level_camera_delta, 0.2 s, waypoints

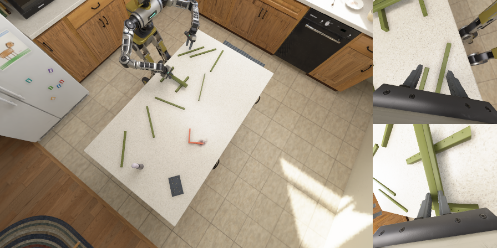R -99 1280 888, 38 88 27, -53 45 -71, 17. L 66 1258 1213, -25 90 -35, -42 23 88, 60. Base. Camera 1364, 3 95 30, 100 -4 0

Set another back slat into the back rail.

R493520488494500501483 L496509508524502499500 B500500500
